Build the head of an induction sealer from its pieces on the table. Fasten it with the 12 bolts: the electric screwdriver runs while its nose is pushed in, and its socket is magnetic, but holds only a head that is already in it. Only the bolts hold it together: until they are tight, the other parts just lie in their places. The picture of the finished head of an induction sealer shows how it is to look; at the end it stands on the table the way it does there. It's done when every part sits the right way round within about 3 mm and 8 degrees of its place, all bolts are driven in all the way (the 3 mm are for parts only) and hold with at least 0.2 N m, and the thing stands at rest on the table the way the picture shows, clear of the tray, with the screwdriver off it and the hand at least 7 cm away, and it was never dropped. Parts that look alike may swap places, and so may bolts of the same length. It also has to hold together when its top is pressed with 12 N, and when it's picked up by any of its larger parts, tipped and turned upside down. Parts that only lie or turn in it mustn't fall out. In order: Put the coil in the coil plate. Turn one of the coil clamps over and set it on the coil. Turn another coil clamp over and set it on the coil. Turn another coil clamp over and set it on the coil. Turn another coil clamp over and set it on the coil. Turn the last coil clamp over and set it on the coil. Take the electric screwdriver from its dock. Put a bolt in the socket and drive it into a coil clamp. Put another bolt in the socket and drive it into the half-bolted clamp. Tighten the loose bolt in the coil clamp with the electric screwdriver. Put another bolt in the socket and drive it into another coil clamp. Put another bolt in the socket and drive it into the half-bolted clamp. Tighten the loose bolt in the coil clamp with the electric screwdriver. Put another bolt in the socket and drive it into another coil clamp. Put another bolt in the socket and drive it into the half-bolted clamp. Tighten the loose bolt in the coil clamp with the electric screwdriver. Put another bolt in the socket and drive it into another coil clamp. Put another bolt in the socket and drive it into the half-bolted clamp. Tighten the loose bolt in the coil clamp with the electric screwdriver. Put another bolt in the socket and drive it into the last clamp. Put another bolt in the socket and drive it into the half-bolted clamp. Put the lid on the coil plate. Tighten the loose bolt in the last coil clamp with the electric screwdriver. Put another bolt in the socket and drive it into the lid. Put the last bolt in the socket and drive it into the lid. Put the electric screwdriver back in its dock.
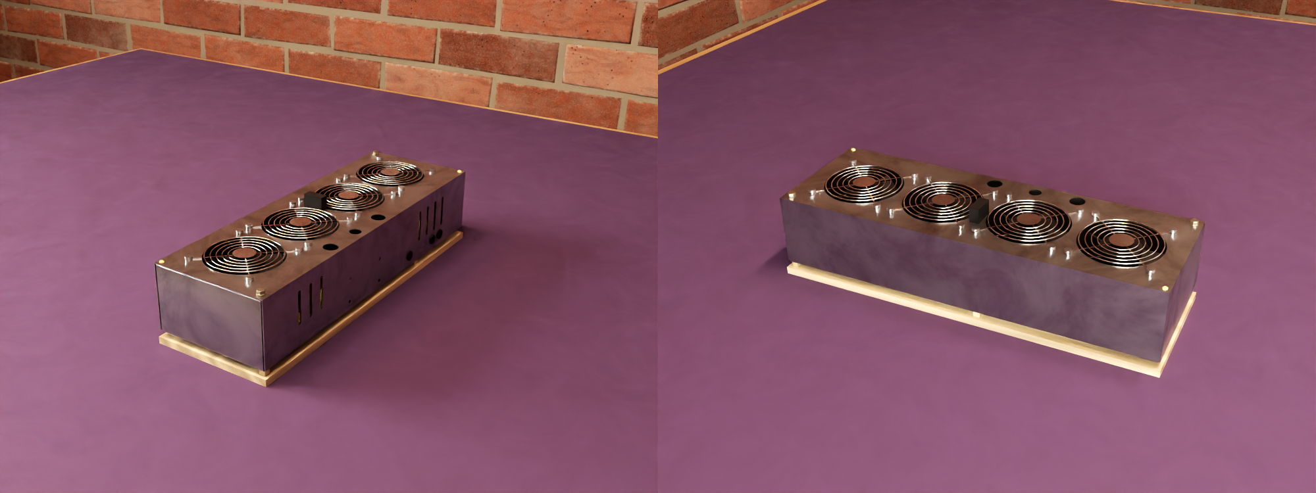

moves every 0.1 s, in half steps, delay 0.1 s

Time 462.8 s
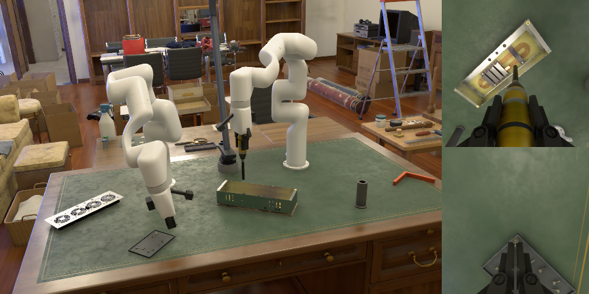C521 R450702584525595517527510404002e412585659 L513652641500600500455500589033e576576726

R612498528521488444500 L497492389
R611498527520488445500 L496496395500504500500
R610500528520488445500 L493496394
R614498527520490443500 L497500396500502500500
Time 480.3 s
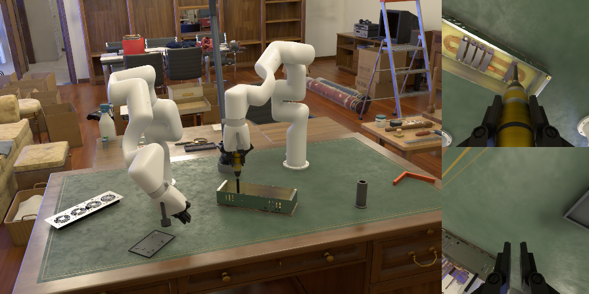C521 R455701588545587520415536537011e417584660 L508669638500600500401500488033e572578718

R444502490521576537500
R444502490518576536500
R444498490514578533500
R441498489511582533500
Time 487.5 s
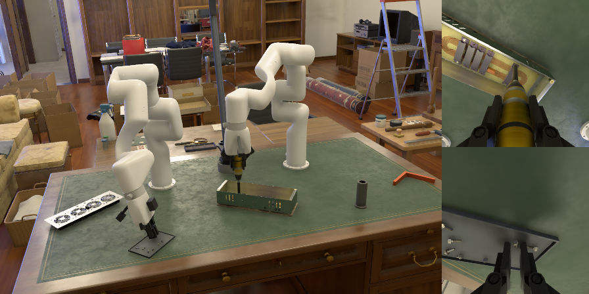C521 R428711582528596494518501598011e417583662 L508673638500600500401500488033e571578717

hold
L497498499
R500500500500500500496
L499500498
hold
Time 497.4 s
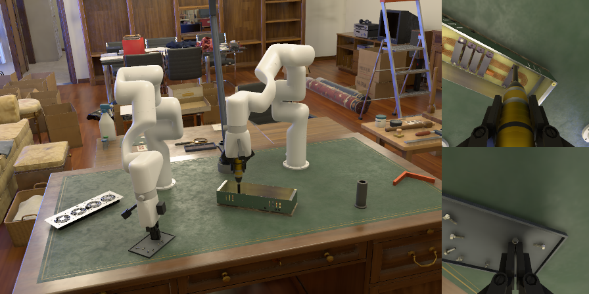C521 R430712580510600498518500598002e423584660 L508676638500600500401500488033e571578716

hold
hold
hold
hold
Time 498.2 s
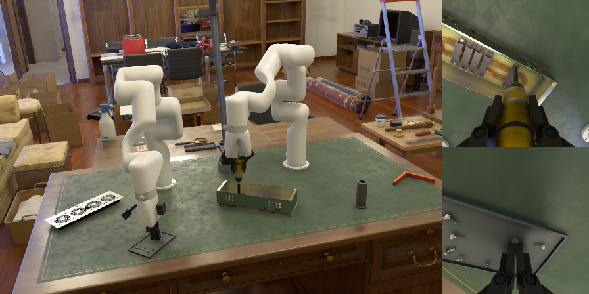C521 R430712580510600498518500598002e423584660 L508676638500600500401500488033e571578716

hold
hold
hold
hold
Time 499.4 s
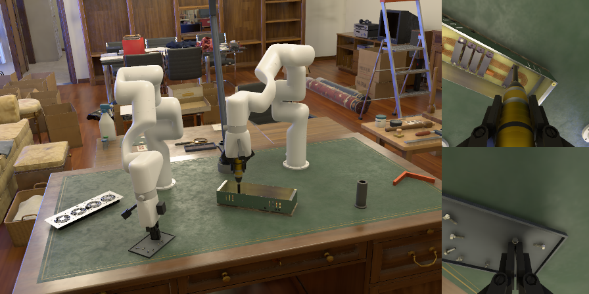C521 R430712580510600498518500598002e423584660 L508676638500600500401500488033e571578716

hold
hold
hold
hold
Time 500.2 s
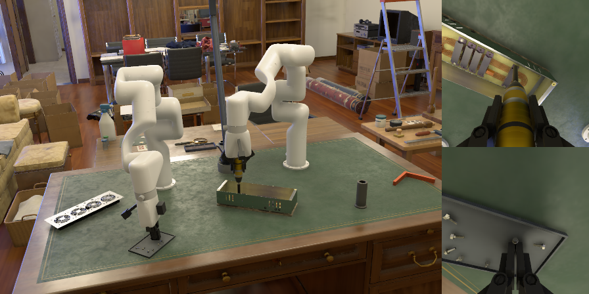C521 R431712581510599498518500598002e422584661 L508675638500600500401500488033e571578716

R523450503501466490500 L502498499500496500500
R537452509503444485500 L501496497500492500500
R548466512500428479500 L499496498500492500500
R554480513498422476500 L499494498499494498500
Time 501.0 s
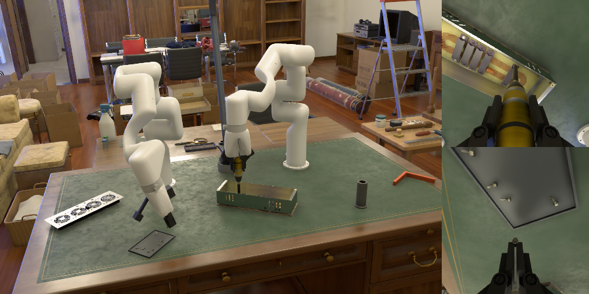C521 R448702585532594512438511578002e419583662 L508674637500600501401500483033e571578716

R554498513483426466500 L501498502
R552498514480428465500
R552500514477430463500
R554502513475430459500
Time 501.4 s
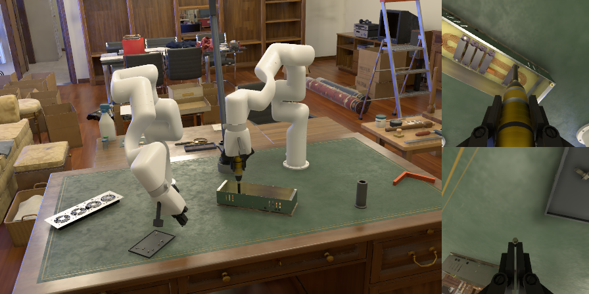C521 R458701587545587520414536535002e417585658 L508674637501600500401501483033e571578716

R554502513474432457500
R554498511471434457500e472522470
R553498512468438456500
R552500514465440453500
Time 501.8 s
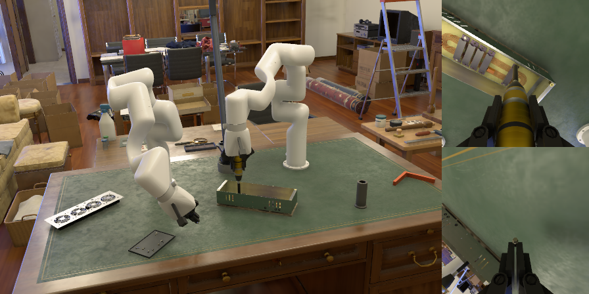C521 R469701590557577529424563484002e412589652 L508674637500600500401500483033e571578716

R554498513462442453500
R554496513462444453500
R555496512460446449500
R555498512457450448500
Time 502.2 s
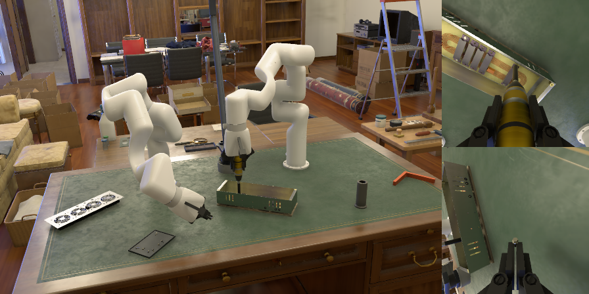C521 R480701593567564537462572442002e407595646 L508674637500600500401500483033e571578716

R554498511454452448500
R554496511453456446500
R552498510452458444500
R550498511452462444500
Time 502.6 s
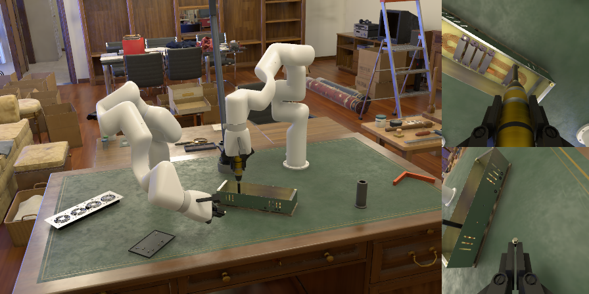C521 R491700595576550542511554416002e400605639 L508674637500600500401500483033e571578716

R554498513451466445500
R554498515452472447500
R554498518462478457500
R548498521473486469500
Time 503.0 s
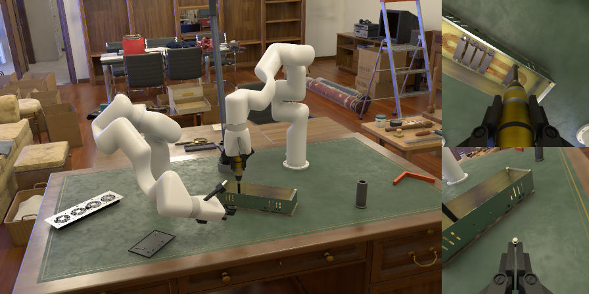C521 R502700598582535546545513412002e395617633 L508674637500600500401501483033e571578716

R540496519487494485500
R525498511495498496500
R512498505
R504500503500500500500
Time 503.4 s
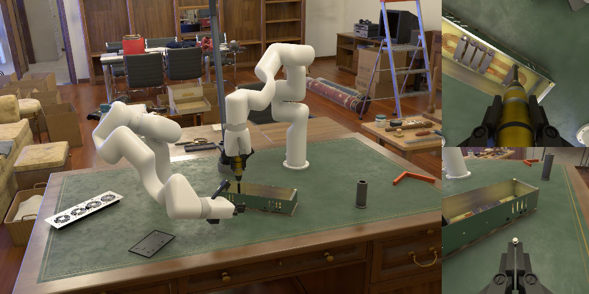C521 R509700601582530548550500413002e396619632 L508674637501600500401501483033e571578716

R498500501
hold
hold
R499500498
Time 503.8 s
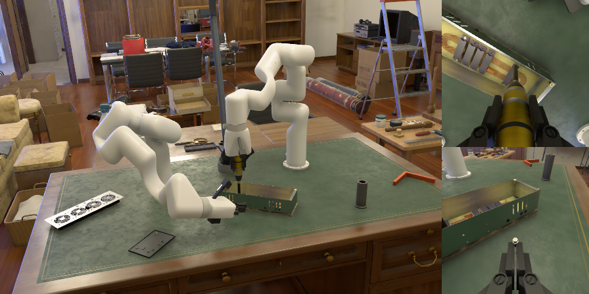C521 R509700602583530547550500413002e396619632 L508674637501600500401501483033e571578716

hold
hold
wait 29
L501494502
L501484506
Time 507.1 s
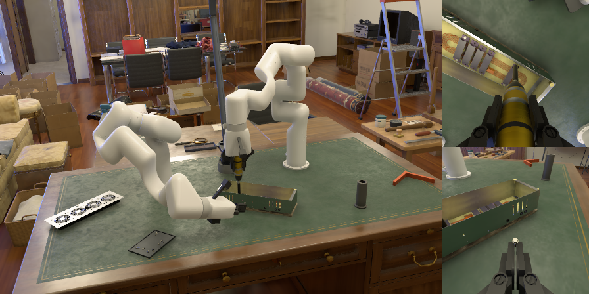C521 R509700602583530547550500413002e396619632 L508674637500600500401500483033e571578716

L505478518
L516484541
L523494561
L523500565
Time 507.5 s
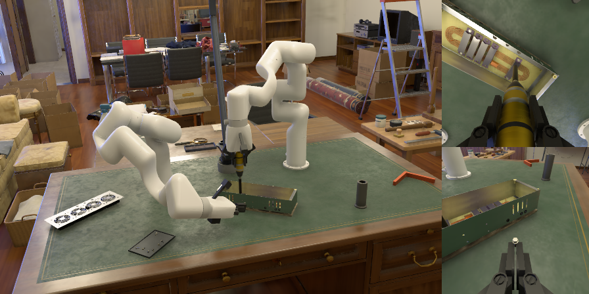C521 R509700602583530548550500413002e396619632 L511671645500600500401500483033e575576724

L520506555
L514512533
L505514513
L502512503
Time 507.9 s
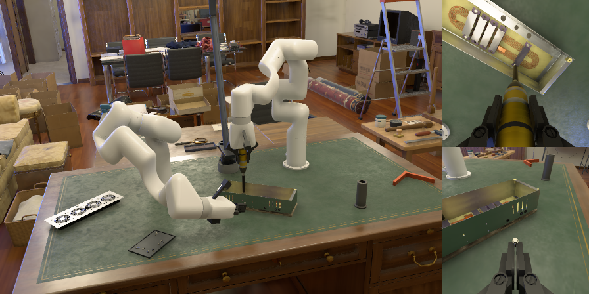C521 R509700602583530547550500413002e396619632 L514673652500600500401500483033e577576730

L500508500
L500502496
L499500494
L497502499
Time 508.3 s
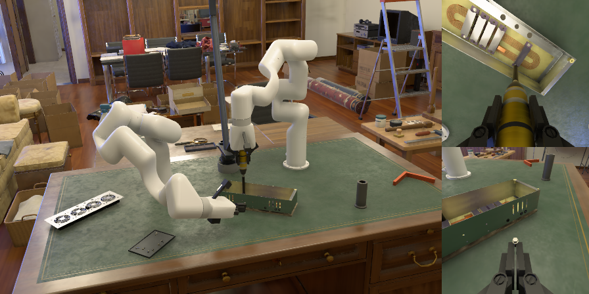C521 R509700602583530547550500413002e396619632 L514674652501600500401501483033e577576729

L497502504
L501500506
L505500504
L505500497
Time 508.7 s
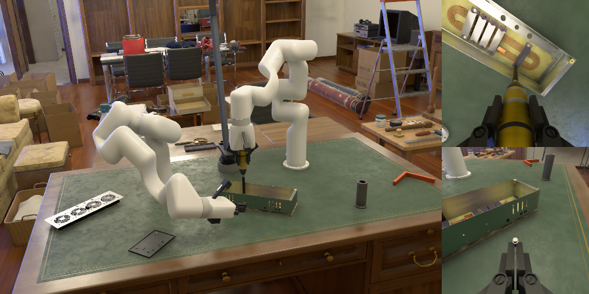C521 R509700602583530547550500413002e396619632 L514674652500600499401500483033e577576730

hold
L498500497
L496500500
L497498502
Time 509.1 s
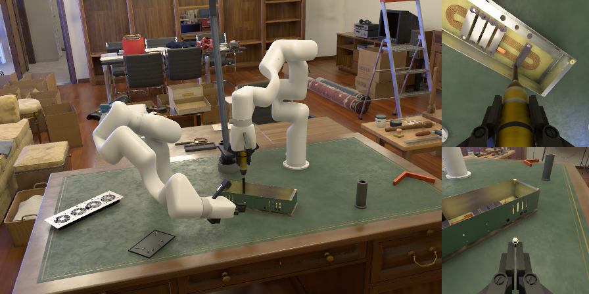C521 R509700602583530547550500413002e396619632 L514674652500600500401500483033e577576729

L499500503
hold
hold
hold
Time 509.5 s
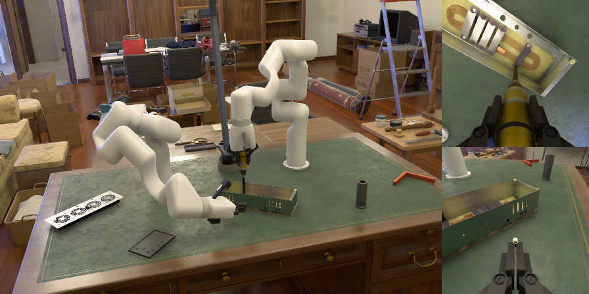C521 R509700602583530547550500413002e396619632 L514674652501600500401501483033e577576729

hold
hold
hold
hold
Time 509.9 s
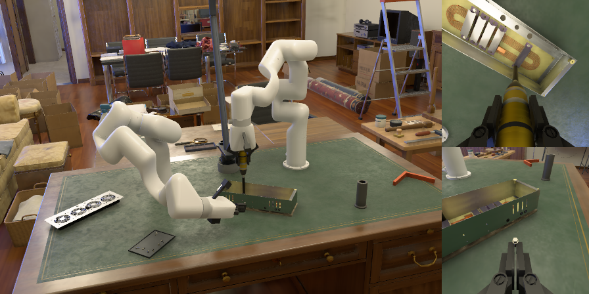C521 R509700602583530547550500413002e396619632 L514674652501600500401500483033e577576729

hold
hold
hold
hold
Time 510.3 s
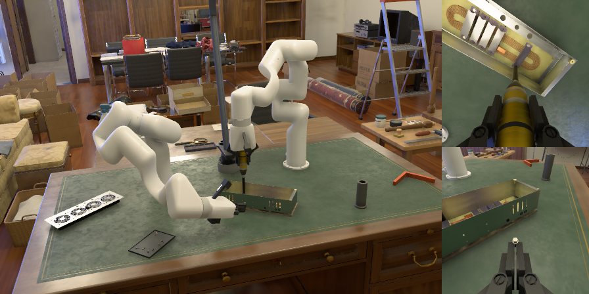C521 R509700602583530547550500413002e396619632 L514674652501600499401500483033e577576729

hold
hold
hold
hold
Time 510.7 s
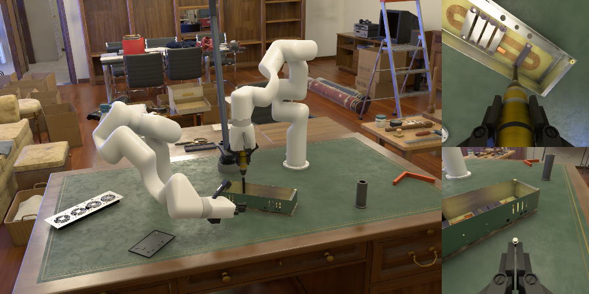C521 R509700602583530547550500413002e396619632 L514674652501600499401500483033e577576729

hold
hold
hold
hold
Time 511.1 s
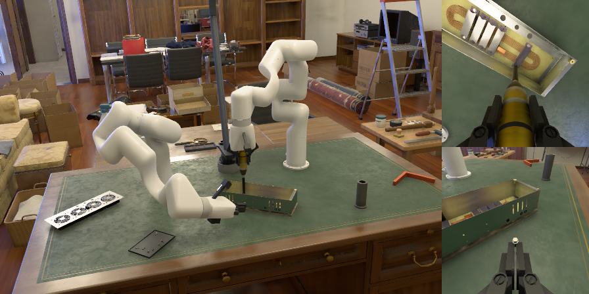C521 R509700602583530547550500413002e396619632 L514674652501600499401500483033e577576729

hold
hold
hold
hold
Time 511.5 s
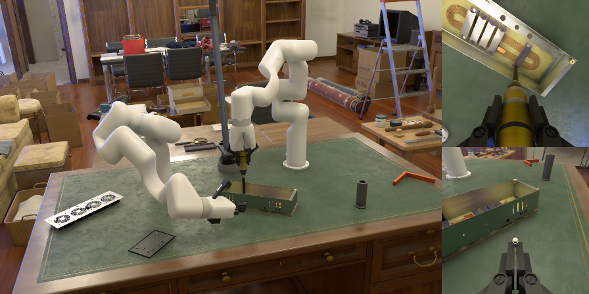C521 R509700602583530547550500413002e396619632 L514674652501600499401500483033e577576729

hold
hold
hold
L502504499
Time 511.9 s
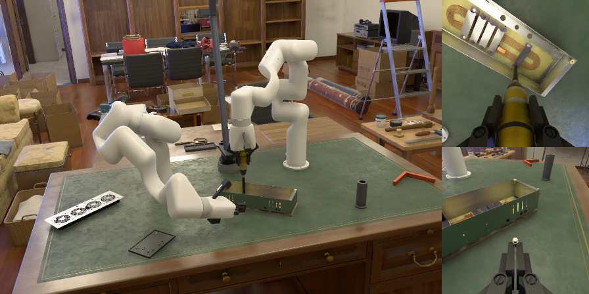C521 R509700602583530547550500413002e396619632 L514674652501600499401500483033e577576729

L503508501
L503512501
L503514501
L501512502
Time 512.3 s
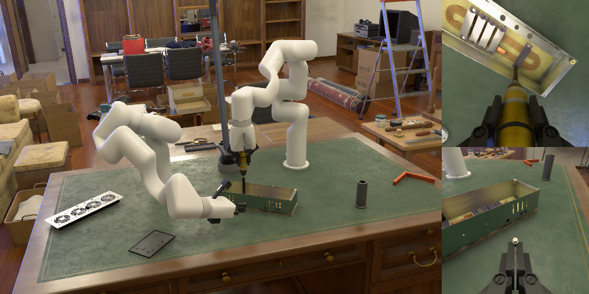C521 R509700602583530547550500413002e396619632 L514675652500600500401500483033e577576729

hold
L501510502
hold
hold
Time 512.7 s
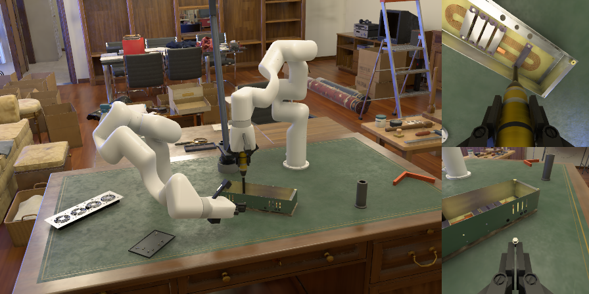C521 R509700602583530547550500413002e396619632 L514675652501600500401501483033e577576729

L504510503
hold
hold
L501512502
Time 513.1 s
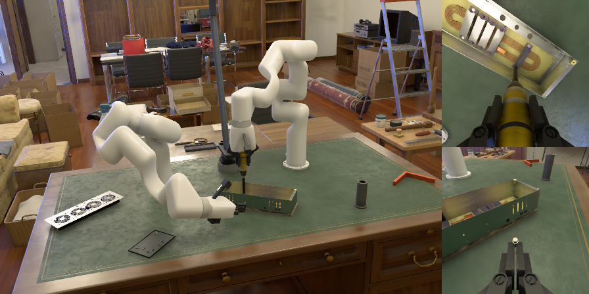C521 R509700602583530547550500413002e396619632 L514675652500600500401500483033e577576729

hold
hold
L504512503
hold
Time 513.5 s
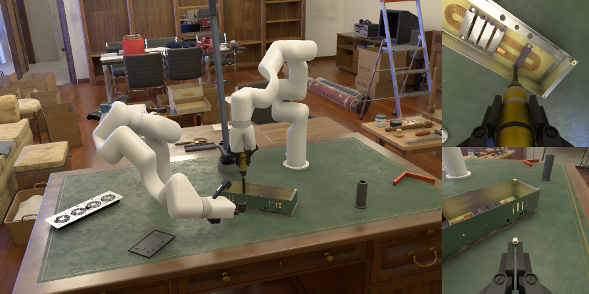C521 R509700602583530547550500413002e396619632 L514676652501600500401501483033e577576729

hold
hold
hold
hold
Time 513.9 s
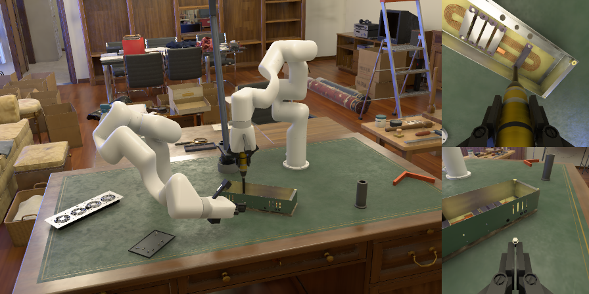C521 R509700602583530547550500413002e396619632 L514676652500600500401500483033e577576729

L502510503
hold
hold
hold
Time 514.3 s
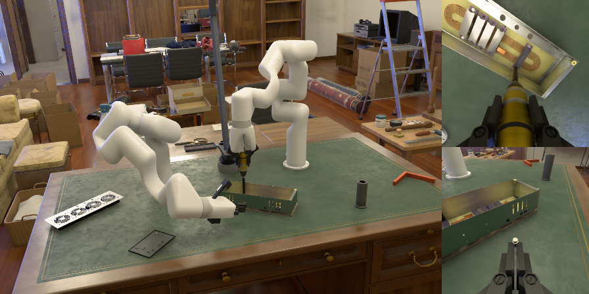C521 R509700602583530547550500413002e396619632 L514676652500600500401500483033e577576729

hold
hold
hold
hold
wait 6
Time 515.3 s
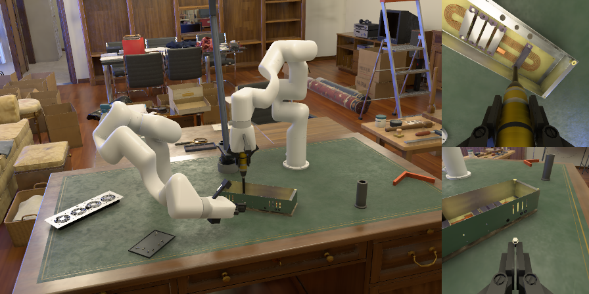C521 R509700602583530547550500413002e396619632 L514676652500600500401500483033e577576729

hold
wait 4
L501508502
L501502502
L501498502500498500500
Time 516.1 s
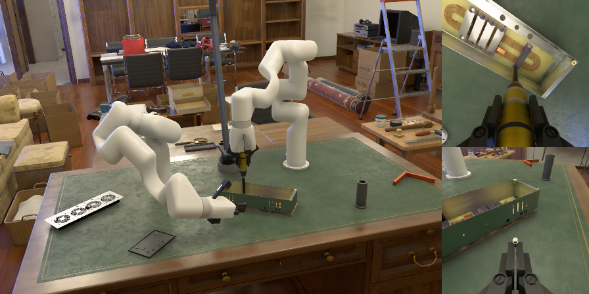C521 R509700602583530547550500413002e396619632 L514676652500600500401500483033e577576729

L500498500500494500500
L499498498502492499500
L499496498502494499500
L499494498500496500500
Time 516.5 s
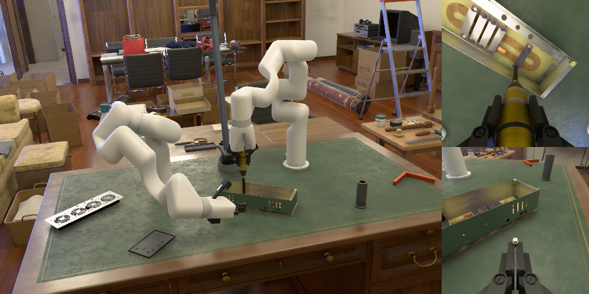C521 R509700602583530547550500413002e396619632 L514675652501600500402501479033e577576729

L499492498
L498490497
hold
hold
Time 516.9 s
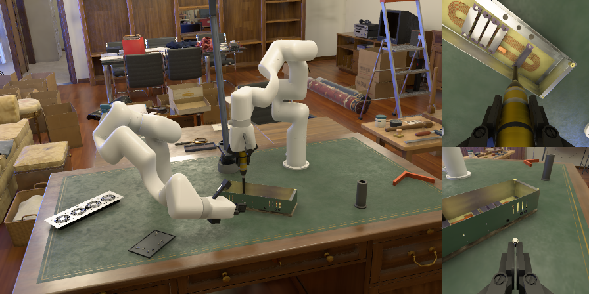C521 R509700602583530547550500413002e396619632 L514674651501600501402501478033e577576728

hold
hold
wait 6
L500486500
L500468500
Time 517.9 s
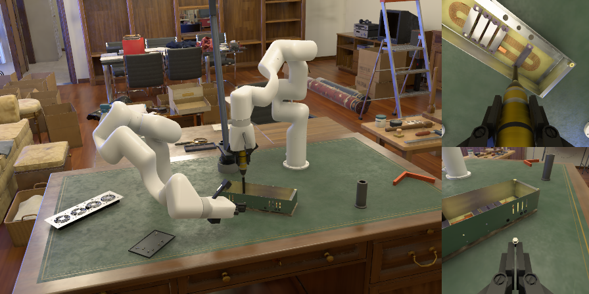C521 R509700602583530547550500413002e396619632 L514673651501600501402501478033e577576729

L500440500
L502422499
L501416481
L498424455500502500500
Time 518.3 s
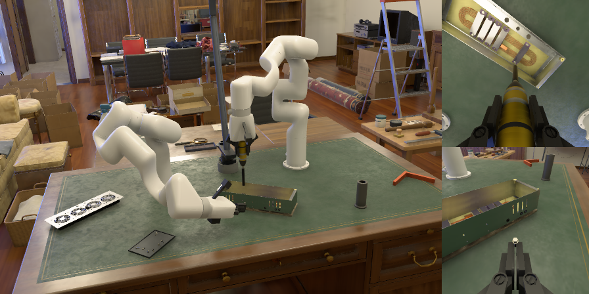C521 R509700602583530547550500413002e396619632 L514659650500600499402500479033e579575733

L498446428502504499500
L497464405500506500500
L499484393502506499500
L498494386500508500500
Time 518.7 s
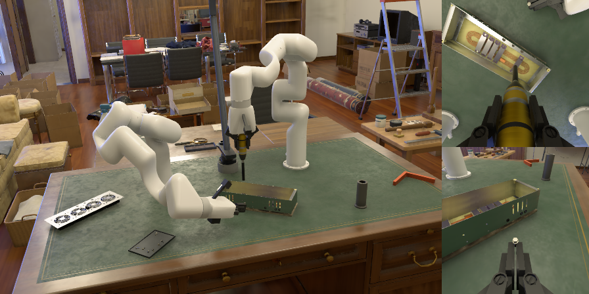C521 R509700602583530547550500413002e396619632 L513651633501600500402501482033e574577720

L497498389498508501500
L497502394498508501500
L499502404
L498506419500504500500e472534438
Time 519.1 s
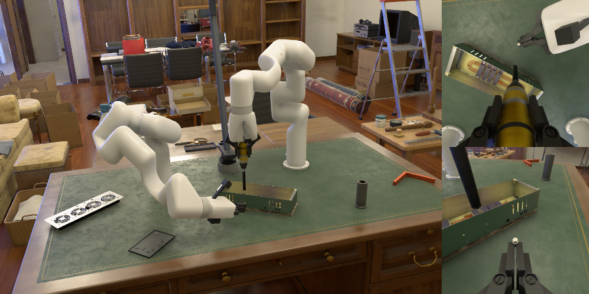C521 R509700602583530547550500413002e396619632 L513652611501600500401501487033e568583702

L495510443498504501500
L494516469
L498512485
R500500500
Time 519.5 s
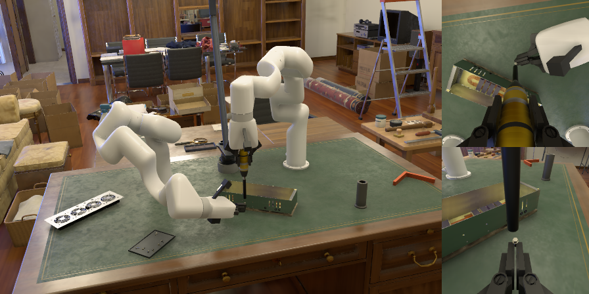C521 R509700602583530547550500413002e396619632 L513655603500600500401500489033e565587696

hold
hold
hold
hold
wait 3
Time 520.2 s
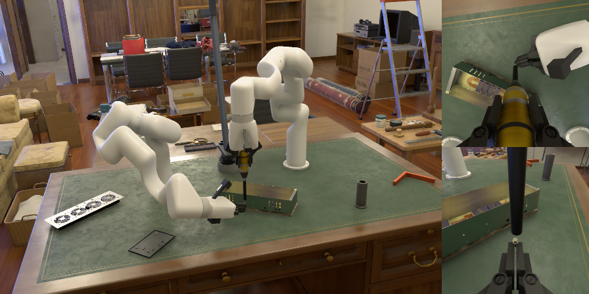C521 R509700602583530547550500413002e396619632 L513655603500600500401500489033e565587696

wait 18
L498500501
L498506501
L497512504
L499514503
L500510500
L499504498
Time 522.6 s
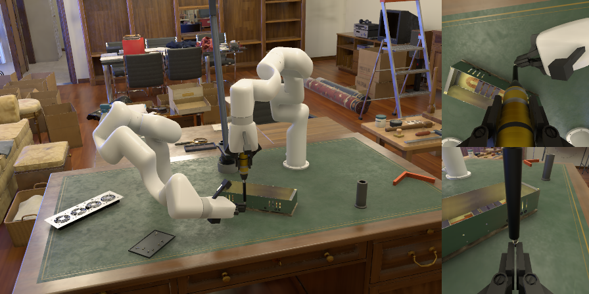C521 R509700602583530547550500413002e396619632 L512657603500600500401500489033e565587696

L500504500
hold
hold
hold
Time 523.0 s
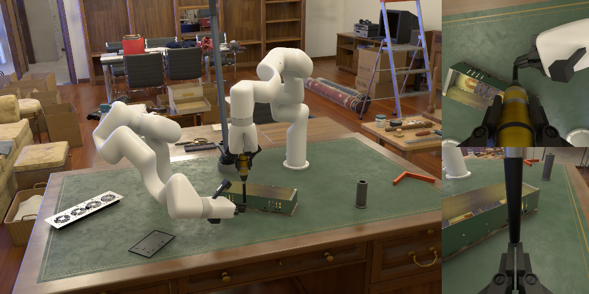C521 R509700602583530547550500413002e396619632 L512658603500600499401500489033e565587696

R500498500
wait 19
L500500500500502500500
L500500500500518500500
L502500499500536500500
L502500499500552500500
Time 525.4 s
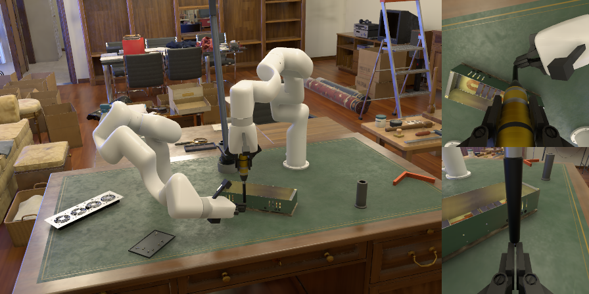C521 R509700602583531547550500413002e396619632 L512658603500600499400500501033e565587696

L500500500500560500500
L498500501500566500500
L497500499500564500500
L499500498500532500500
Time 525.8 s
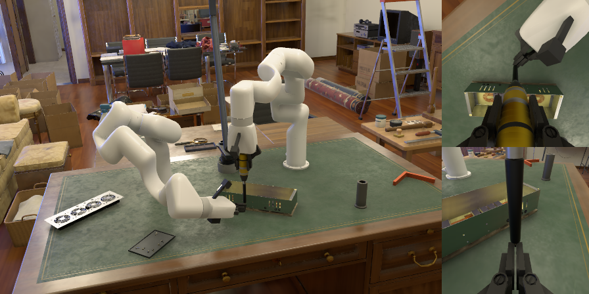C521 R509700602583530547550500413002e396619632 L512658603500600499410500544033e566587695

L500500500500498500500
L501500502500508500500
L500500500500546500500
L500500500500570500500
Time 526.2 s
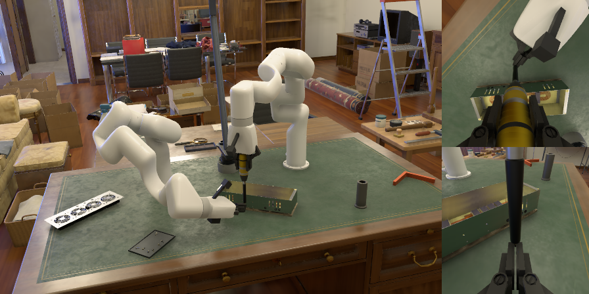C521 R510699602583530548550500413002e396619632 L512658603500600499418501557033e567588695

L500498500500574500500
L498496501500578500500
L498498501500576500500
L500498500500540500500
